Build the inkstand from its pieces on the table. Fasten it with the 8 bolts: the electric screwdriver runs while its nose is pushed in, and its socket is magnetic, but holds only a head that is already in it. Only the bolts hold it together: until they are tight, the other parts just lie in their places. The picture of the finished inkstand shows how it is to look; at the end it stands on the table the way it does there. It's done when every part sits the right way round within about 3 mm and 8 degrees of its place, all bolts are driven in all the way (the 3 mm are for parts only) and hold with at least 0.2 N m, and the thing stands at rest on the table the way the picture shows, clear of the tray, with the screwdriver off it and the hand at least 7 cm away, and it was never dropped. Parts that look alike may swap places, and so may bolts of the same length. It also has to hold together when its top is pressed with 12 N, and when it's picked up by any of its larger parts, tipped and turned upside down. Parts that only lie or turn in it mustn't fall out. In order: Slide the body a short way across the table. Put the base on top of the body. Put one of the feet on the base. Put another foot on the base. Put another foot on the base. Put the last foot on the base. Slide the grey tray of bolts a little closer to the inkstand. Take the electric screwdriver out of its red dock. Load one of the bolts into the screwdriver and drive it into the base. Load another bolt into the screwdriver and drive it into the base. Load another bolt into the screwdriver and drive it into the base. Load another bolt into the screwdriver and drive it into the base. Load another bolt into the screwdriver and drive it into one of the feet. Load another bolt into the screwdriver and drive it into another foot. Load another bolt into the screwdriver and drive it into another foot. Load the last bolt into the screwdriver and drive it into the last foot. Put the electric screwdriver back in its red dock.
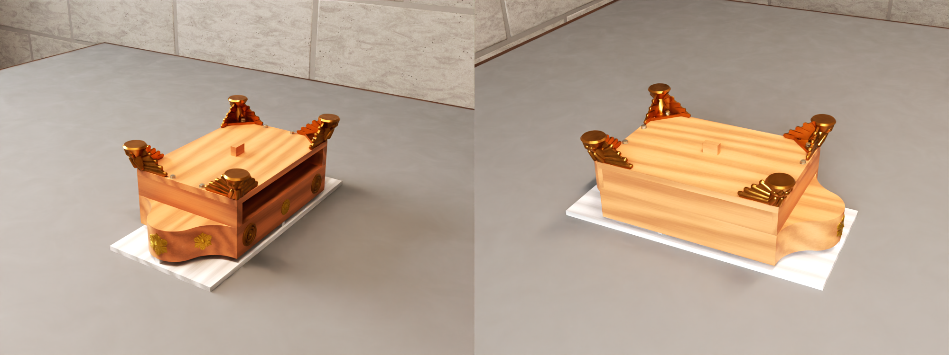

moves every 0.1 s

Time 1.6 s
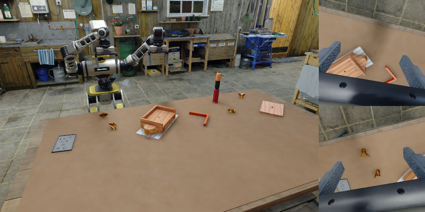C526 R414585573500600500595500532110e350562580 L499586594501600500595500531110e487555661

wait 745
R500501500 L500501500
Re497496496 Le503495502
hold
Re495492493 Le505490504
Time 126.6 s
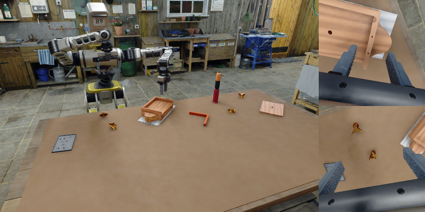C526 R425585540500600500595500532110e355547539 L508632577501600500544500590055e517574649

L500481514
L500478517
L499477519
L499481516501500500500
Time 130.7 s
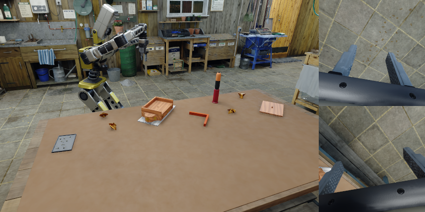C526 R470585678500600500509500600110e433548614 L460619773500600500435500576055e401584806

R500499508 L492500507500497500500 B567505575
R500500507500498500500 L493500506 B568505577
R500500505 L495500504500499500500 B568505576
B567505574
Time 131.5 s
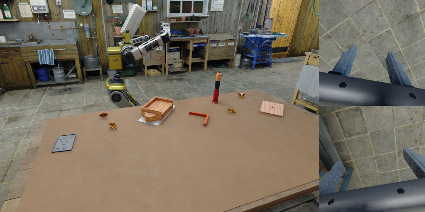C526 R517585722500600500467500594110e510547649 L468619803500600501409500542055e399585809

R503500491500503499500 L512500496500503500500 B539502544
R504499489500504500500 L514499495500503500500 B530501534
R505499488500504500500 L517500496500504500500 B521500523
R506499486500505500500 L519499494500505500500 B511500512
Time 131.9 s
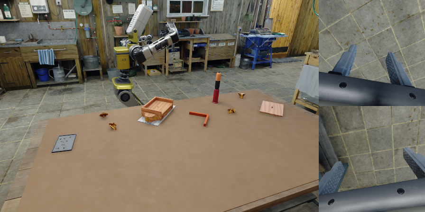C526 R527585729500600500463500593110e528547658 L475619809500600500408500539055e404581812

R506500485500505500500 L519499493500505500500 B505500503
R505500487500504500500 L517500494500504500500 B506500498
R505500489500503500500 L514500495500503500500 B512500496
R504501493500502500500 L511500497500502500500 B520500494
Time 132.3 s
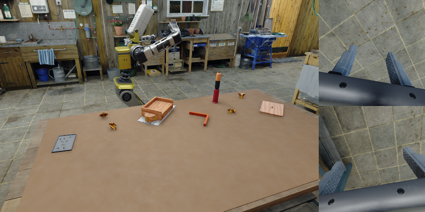C526 R532585724500600500469500595110e533548654 L486619807500600500410500544055e414577815

R502501496 L507500498500502500500 B527500492
R502500497500501500500 L505500498 B534500490
R503500497 L505501499 B540499488
R502500497500501501500 L504501499500501500500 B546499486
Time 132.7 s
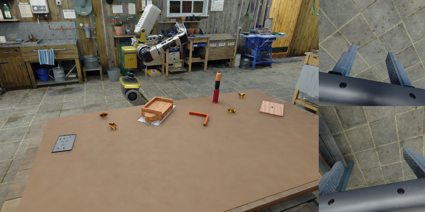C526 R549585724501600500474500596110e545548654 L507619809500600500413500549055e434576820

R502500497500501501500 L504500498 B551499485
R501500498500501500500 L503500499 B555499484
R501501499 L503500500500501500500 B559499482
R501500498500501500500 L503500499 B563499481
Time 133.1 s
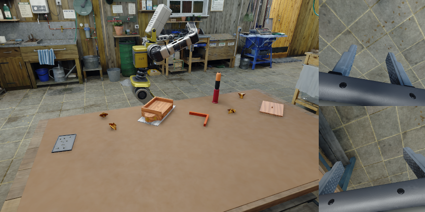C526 R574585724500600500480500598110e566548654 L537619812500600501416500554055e464576827

L503500499e502495500 B567499480
R501500499 L503500499 B569499479
R501501498 B571499478
R500501498500501500500 L501501499500501500500 B572498478
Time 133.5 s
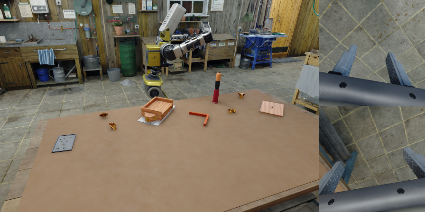C526 R606585723500600500487500599110e593547654 L575619813500600501420500560055e502574833

R500500499 B573498478
L501500499 B573499478
B572499478
B571499478
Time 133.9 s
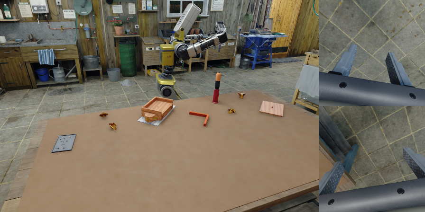C526 R638585721500600500494500600110e621547652 L614619813500600500424500566055e543574838

B569498479
L499499500 B566498480
R500500501500499500500 L498500501 B563499481
L498500501500499500500 B559499482
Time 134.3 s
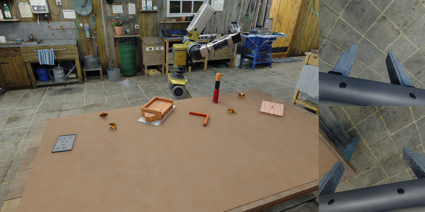C526 R664585717500600500499500600110e646547649 L644619810500600501428500570055e579574839

R499500502 L498500502 B555499483
R499500502 L498499501 B550499485
R499499502 L497499502 B544500487
R499499503500499500500 L497500503500499499500 B538500488
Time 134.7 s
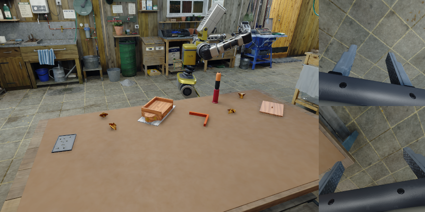C526 R688585713500600500504500600110e665547647 L672619807500600501431499572055e606575839

R499499503 L497500502 B532500490
R500500502500499500500 L497500501500499500500 B526500492
R500500502 L496500502 B520500494
R499500503500499500500 L496500503500499500500 B513500496
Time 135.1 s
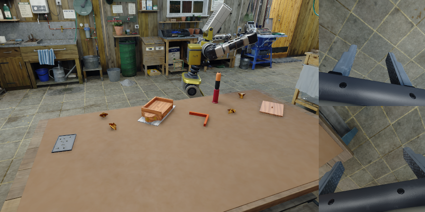C526 R699585712500600500504500600110e676547646 L684619806500600501431500573055e620575838

R499500503 L496499502
R499500503500499499500 L496499502500499500500
R498499503 L496500502
R499500502500499500500 L498500502
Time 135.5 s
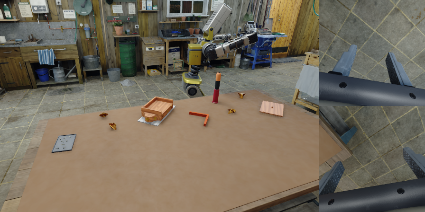C526 R699585713501600500503500600110e677547646 L683619807500600501431500572055e620576838

hold
hold
hold
hold
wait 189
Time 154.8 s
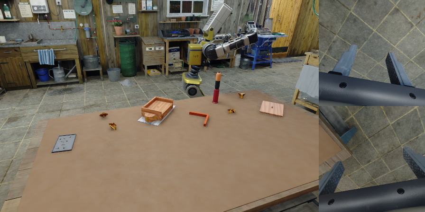C526 R699585713500600500503500600110e677547646 L683619807500600501431500572055e620576838

R501501495500503500500
R501503489500508500494
R502506480500514500500
R503508471500520500493
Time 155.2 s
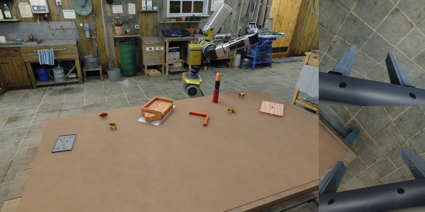C526 R699587707500600500518500598097e676548642 L683619807500600501431500572055e620576838

R504510462500526500500
R504511456500530500493
R503512453500532500500
R503513452500533500494
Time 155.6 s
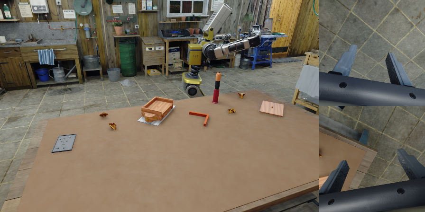C526 R701592688501600501559499580084e673551625 L683619807500600500431500572055e620576838

R504513451500533500500e481505461
R504513451500532501494
R505513452500532501500
R507514454500532500493
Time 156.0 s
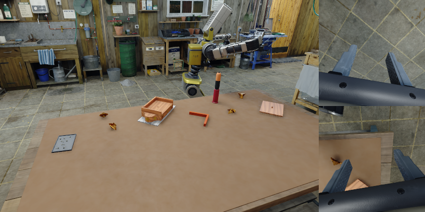C526 R703597667500600501590499543071e664554609 L683619807500600500431500572055e620576838

R508515455499532500500
R507516455499532500494
R506515454500532500500
R506513453500532500493e479507479
